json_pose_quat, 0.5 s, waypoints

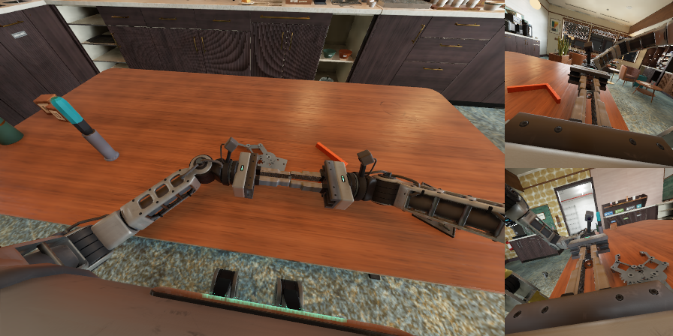R 361 -61 882, 0 100 0, 100 0 0, 16. L 361 -37 881, 0 -100 0, -100 0 0, 11. Base. Head 8 52. Camera 114 10 1228, 61 8 -79, 14 -99 0
{"right": {"position": [0.361, -0.061, 0.882], "rotation": [0.502, -0.498, -0.500, -0.500], "gripper": 0.016}, "left": {"position": [0.361, -0.037, 0.881], "rotation": [0.500, 0.501, -0.500, 0.499], "gripper": 0.011}, "base": [0.000, 0.000, 0.000], "head": [0.138, 0.908]}

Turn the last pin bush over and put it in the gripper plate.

{"right": {"position": [0.361, -0.061, 0.881], "gripper": 0.000}, "left": {"position": [0.361, -0.037, 0.880], "rotation": [0.502, 0.499, -0.498, 0.501], "gripper": 0.022}, "head": [0.138, 0.907]}
